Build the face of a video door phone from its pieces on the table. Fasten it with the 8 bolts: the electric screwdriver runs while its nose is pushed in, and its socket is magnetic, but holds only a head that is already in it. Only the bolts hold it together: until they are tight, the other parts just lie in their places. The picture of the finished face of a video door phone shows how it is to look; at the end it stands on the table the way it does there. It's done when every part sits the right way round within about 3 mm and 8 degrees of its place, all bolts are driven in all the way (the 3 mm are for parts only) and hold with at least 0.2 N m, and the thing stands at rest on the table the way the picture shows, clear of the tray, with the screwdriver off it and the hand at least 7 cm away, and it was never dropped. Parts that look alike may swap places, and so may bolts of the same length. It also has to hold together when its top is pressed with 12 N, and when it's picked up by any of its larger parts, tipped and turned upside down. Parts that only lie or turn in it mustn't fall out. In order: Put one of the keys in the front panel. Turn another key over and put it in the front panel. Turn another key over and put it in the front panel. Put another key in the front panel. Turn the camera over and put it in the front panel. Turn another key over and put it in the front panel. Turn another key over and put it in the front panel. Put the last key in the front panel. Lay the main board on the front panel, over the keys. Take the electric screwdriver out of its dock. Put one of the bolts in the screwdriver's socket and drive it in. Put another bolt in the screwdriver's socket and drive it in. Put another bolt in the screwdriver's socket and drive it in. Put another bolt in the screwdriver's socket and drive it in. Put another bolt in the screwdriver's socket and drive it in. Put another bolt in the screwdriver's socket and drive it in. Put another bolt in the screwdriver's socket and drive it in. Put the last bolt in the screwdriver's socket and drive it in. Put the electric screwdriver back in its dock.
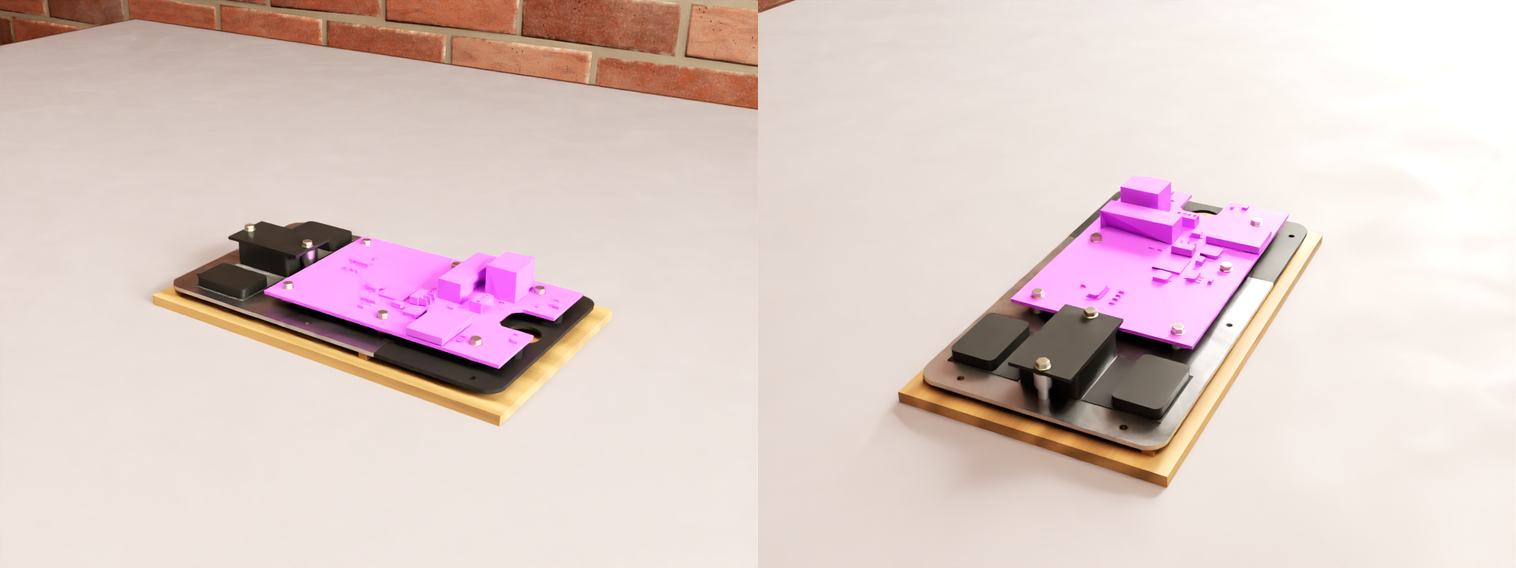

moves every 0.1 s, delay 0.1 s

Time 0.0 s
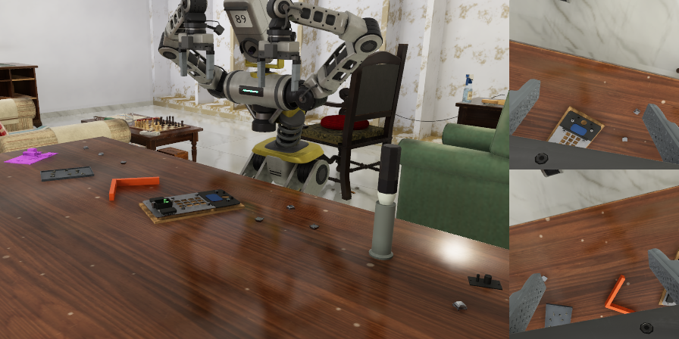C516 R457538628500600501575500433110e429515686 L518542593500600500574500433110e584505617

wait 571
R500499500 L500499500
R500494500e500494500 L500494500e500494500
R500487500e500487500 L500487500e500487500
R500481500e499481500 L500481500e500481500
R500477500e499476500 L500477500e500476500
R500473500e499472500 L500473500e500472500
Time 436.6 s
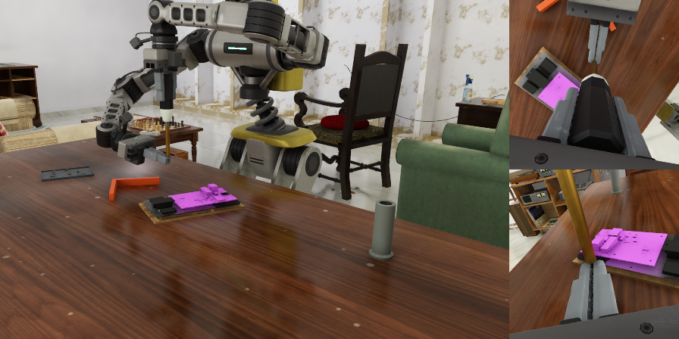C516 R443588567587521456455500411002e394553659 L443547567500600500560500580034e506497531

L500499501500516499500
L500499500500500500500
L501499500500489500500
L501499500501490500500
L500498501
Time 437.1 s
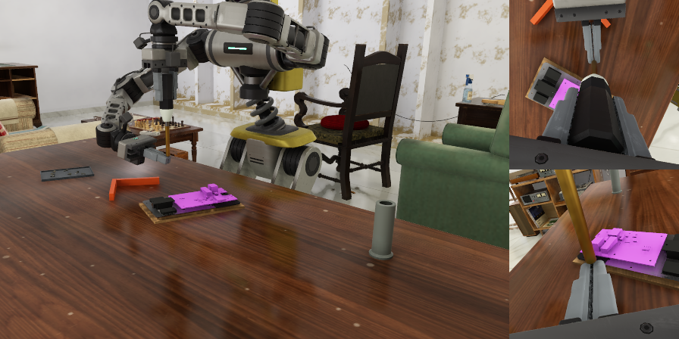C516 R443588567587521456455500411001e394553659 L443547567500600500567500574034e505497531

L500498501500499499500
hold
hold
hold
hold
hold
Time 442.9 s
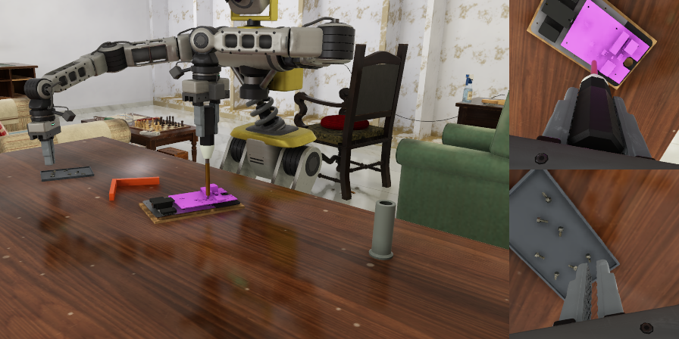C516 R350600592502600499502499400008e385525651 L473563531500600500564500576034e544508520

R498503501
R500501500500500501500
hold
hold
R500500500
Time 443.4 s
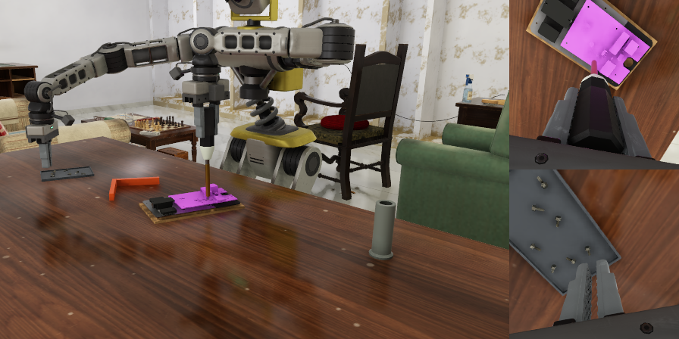C516 R349601592500600499502499400008e385526651 L473563531500600500564500576034e544508520

hold
hold
hold
hold
hold
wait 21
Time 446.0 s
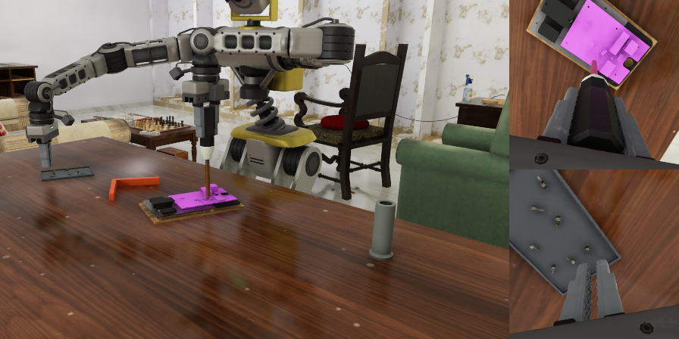C516 R349601592500600499502499400008e385526651 L473563531500600500564500576034e544508520

hold
hold
hold
hold
hold
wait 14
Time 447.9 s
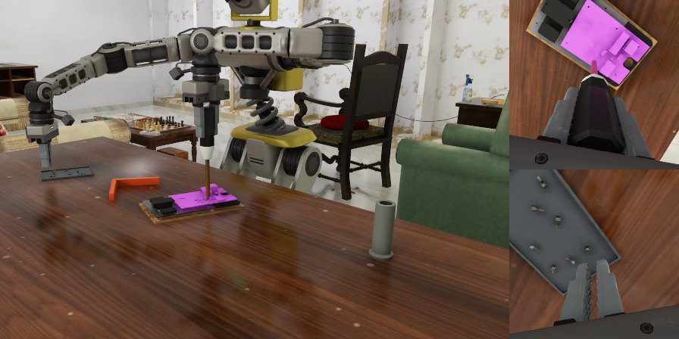C516 R349601592500600499502499400008e385526651 L473563531500600500564500576034e544508520

hold
hold
hold
hold
hold
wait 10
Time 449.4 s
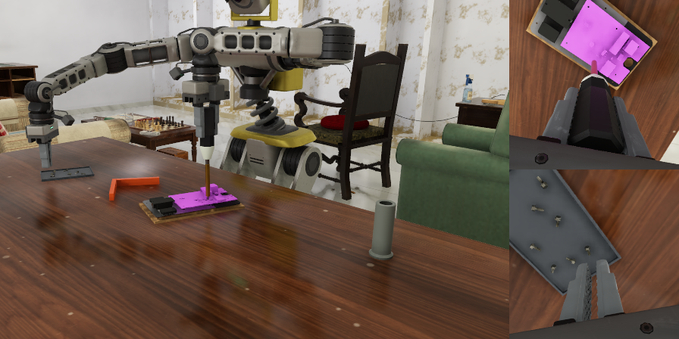C516 R349601592500600499502499400008e385526651 L473563531500600500564500576034e544508520

hold
hold
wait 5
R500501501500499500500 L501499500
R500503501500495500500 L501500500
R500507501500491500500 L501501499
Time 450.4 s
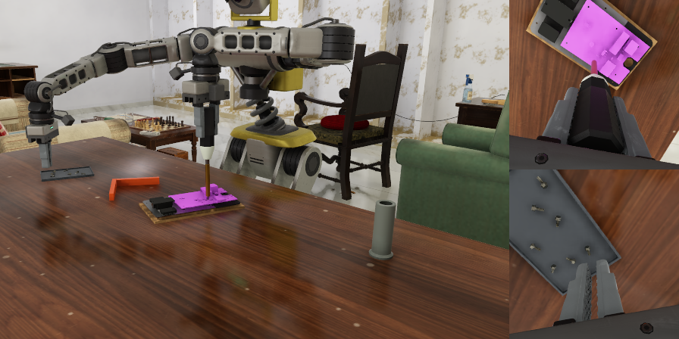C516 R349602592500600499504499400008e385526651 L473563531500600500564500577034e545508520

R500512501500486500500 L500502499
R501515501500484500500 L500502499
R501515501500488500500 L500502500
R501512500500493500500 L500501500
R501508500 L500500500
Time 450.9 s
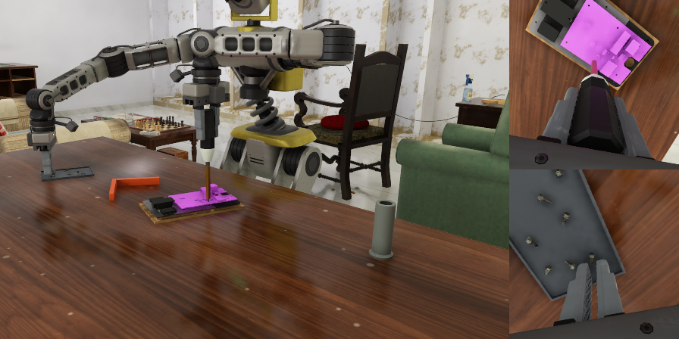C516 R349607592500600499525499403008e386529650 L473565531500600500564500576034e545509520

R500504500
L500499500
hold
R500500501500500500492
hold
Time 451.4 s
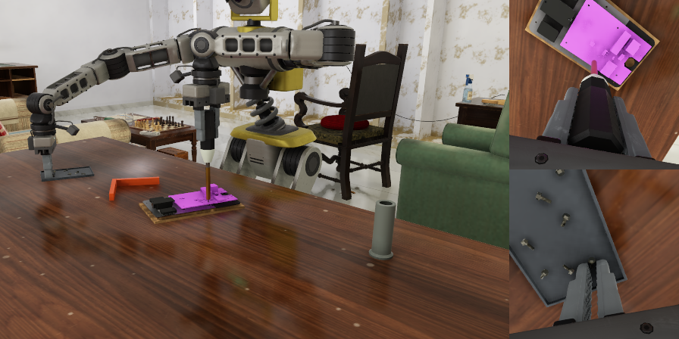C516 R349610592500600499527499404008e387530649 L474565531500600500564500576034e545509520

R500500500
hold
hold
hold
hold
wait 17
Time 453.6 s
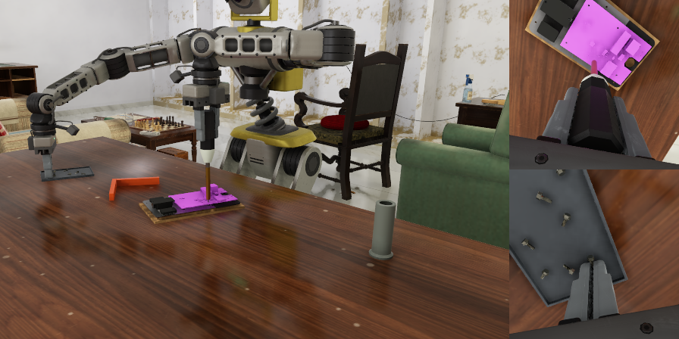C516 R349610592500600500527499404002e387530649 L473565531500600500564500577034e545509520

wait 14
R500498500 L500499500
R500494500 L500500500
R503487498499501499500 L499501500
R507483495499502498500 L499502500
R516480490498503495500 L500502500
R526479485497505492500 L501502500
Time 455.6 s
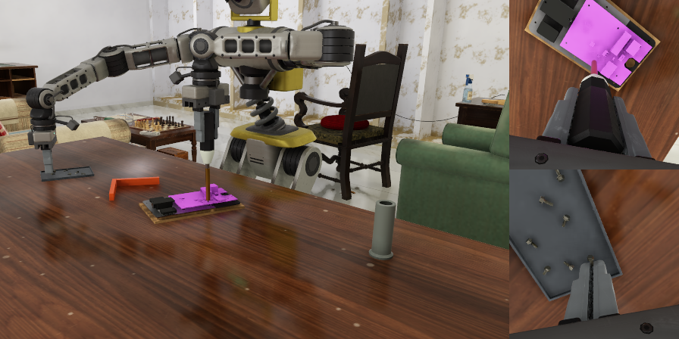C516 R350605591501600499526498403002e386528651 L473566531501600500564499577034e544510520

R535482479496508489500 L501502500
R542487474496510487500 L500504500
R547489471495511485500
R550490471495511484500 L500504500
R550492471496510483500e503504492
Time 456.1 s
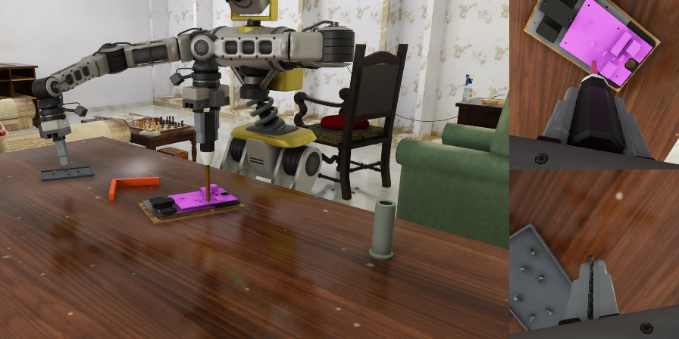C516 R372596578523597488507486401002e386527650 L473566531500600500564500577034e544510520

R551493470496510483500
R550494470497510483500 L500504499
R551496470497510483500
R551498470498510483500
R551500470499510483500 L501503500
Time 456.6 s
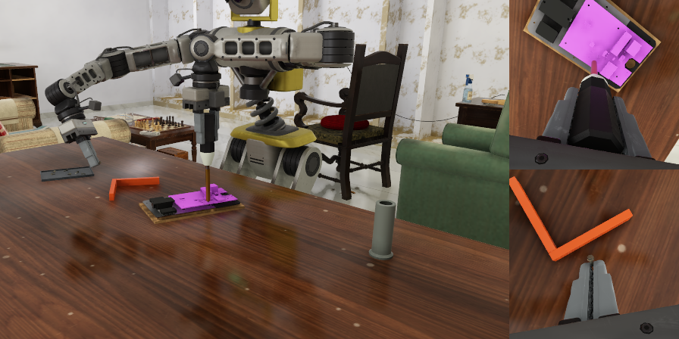C516 R396593564546586478486482403002e388530645 L473567531500600500564499577034e544510520

R551502470499509482500
R550504471499508482500 L500504500
R549505472500508482500
R549505472500508482500
R546507474500507484500 L500504500
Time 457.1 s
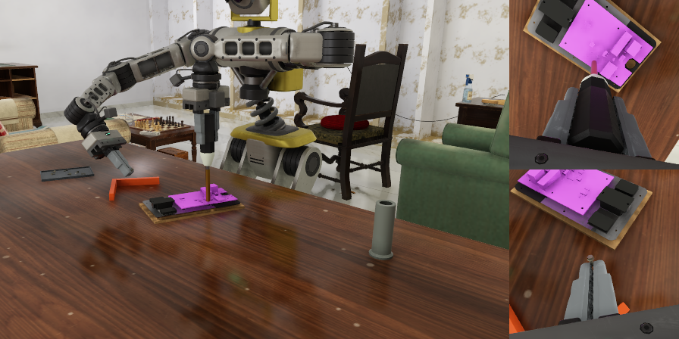C516 R426594547568565467464491407002e397543634 L473567531501600500564500577034e544510520

R540510477501505486500e521517482
R532512482501504489500
R524513486500503493500
R516514491500502496500 L500504500
R509513495
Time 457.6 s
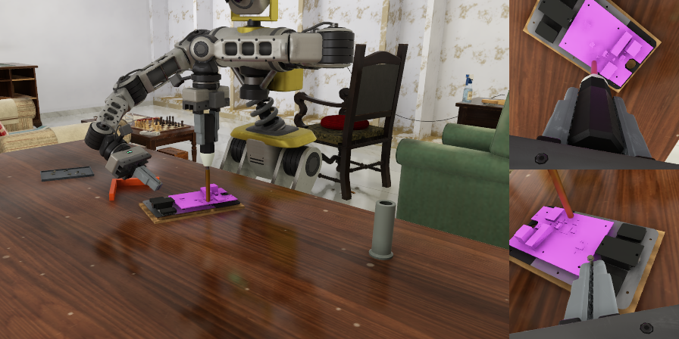C516 R444600537578550461456500410002e407551626 L473567531501600500564500577034e544510520

R504510497
R502508498 L500504500
R501505499
R500503500 L500504500
R499503501
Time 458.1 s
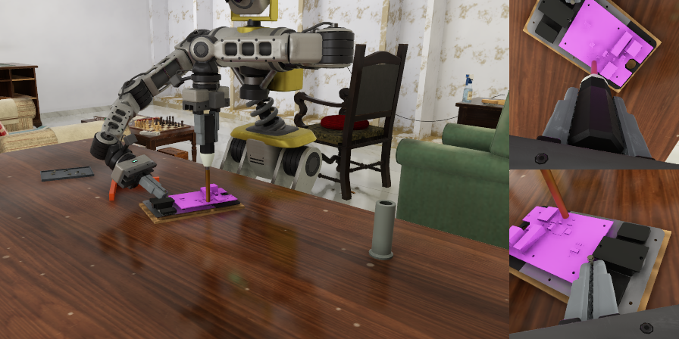C516 R446603536578549461455500411002e409552625 L473567531500600500564500577034e544511520

hold
hold
hold
hold
hold
